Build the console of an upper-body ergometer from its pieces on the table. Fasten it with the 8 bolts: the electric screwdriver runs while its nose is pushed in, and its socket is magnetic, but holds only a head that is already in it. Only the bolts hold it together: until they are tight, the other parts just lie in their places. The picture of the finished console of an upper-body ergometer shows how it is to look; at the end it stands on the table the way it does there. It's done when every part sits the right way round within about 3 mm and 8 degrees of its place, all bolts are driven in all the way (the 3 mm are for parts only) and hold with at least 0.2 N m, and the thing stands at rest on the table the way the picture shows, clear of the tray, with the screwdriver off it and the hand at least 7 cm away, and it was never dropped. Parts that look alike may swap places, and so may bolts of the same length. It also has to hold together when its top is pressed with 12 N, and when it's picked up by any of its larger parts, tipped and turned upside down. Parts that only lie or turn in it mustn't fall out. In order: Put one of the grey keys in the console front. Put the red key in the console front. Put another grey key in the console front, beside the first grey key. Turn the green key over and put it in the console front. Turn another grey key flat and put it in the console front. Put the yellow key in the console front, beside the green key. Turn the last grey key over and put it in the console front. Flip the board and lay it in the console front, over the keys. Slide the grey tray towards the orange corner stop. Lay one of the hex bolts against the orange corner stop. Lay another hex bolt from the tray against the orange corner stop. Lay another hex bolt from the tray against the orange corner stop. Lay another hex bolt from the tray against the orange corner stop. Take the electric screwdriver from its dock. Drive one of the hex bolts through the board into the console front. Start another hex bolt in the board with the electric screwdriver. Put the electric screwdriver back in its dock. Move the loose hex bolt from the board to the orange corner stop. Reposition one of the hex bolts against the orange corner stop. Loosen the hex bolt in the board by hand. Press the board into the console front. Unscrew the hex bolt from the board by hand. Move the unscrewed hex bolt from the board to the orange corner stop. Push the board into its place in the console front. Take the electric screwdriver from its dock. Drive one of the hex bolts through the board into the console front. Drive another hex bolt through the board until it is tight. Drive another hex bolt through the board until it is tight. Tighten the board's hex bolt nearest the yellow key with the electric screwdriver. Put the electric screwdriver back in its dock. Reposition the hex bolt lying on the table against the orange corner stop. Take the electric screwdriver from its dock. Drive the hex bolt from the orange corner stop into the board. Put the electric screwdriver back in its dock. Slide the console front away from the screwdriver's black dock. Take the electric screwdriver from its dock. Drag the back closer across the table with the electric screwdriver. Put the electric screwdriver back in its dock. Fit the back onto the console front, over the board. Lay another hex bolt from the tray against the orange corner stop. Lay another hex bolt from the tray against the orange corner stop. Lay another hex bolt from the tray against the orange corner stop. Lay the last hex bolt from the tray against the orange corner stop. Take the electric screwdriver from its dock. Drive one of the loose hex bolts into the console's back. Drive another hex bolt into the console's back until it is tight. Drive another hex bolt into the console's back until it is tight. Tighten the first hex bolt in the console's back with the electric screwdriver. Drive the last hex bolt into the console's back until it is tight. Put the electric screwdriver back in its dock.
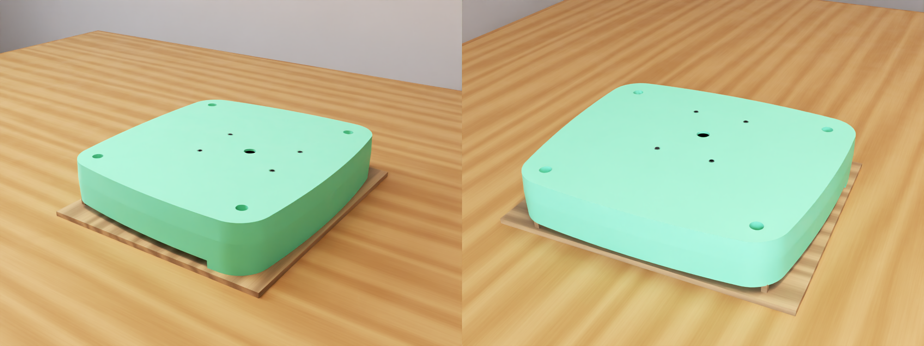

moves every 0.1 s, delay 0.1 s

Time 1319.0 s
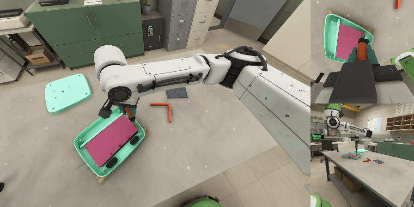C555 R474597306499600499598500482030e560546313 E480556

hold
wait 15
R499499499
hold
R500500499
hold
